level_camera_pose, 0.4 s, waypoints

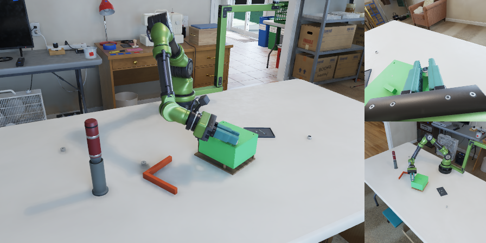R 166 453 814, 92 31 -22, -23 0 -97, 17. Camera 581, 0 44 90, 100 -1 0
R542613453592531478477500403017

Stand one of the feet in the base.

R541615453596514477477500403000
